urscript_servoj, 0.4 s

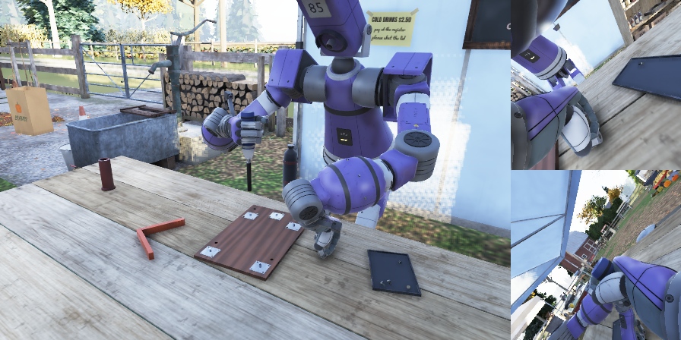R joints 58 41 -24 118 107 -37 46, 473 -21 294, -27 96 4, 96 27 2, 0, tips 35 64 103, 20 38 68, 6 37 67, -9 34 62. L joints 100 23 -84 63 98 -110 -141, 476 147 -6, -5 0 -100, 100 -5 -5, 0, tips 18 -40 104, 19 -54 106, 6 -44 65, -10 -42 57. Torso joints 354. Base. Camera 1186 430 498, -77 -54 -35, -58 82 0
servoj([1.0130, 0.7228, -0.4189, 2.0569, 1.8618, -0.6392, 0.8055]) # right
rq_move(255) # right
set_thumb([0.035, 0.064, 0.103]) # right
set_index([0.020, 0.038, 0.068]) # right
set_middle([0.006, 0.037, 0.067]) # right
set_ring([-0.009, 0.034, 0.062]) # right
servoj([1.7449, 0.3995, -1.4696, 1.0922, 1.7117, -1.9200, -2.4593]) # left
rq_move(255) # left
set_thumb([0.018, -0.040, 0.104]) # left
set_index([0.019, -0.054, 0.106]) # left
set_middle([0.006, -0.044, 0.065]) # left
set_ring([-0.010, -0.042, 0.057]) # left
set_torso([0.354])
set_base([0.000, 0.000, 0.0000])

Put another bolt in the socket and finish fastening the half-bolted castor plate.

servoj([1.0212, 0.7268, -0.4224, 2.0588, 1.8558, -0.6398, 0.8138]) # right
set_thumb([0.035, 0.066, 0.102]) # right
set_index([0.020, 0.045, 0.057]) # right
set_middle([0.006, 0.044, 0.058]) # right
set_ring([-0.010, 0.044, 0.054]) # right
servoj([1.6518, 0.3889, -1.2869, 1.0925, 1.5720, -2.0097, -2.4471]) # left
set_thumb([0.018, -0.042, 0.104]) # left
set_index([0.019, -0.052, 0.106]) # left
set_middle([0.006, -0.045, 0.064]) # left
set_ring([-0.010, -0.042, 0.058]) # left
set_torso([0.353])
set_base([0.000, 0.000, 0.0001])
